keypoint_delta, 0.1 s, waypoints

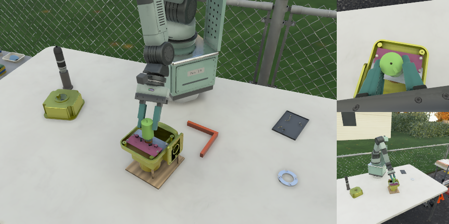R -66 616 667, -16 75 -64, -97 0 24, 35. Camera 810, 0 65 76, 100 0 0

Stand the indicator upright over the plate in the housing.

R500506500466500508534500492
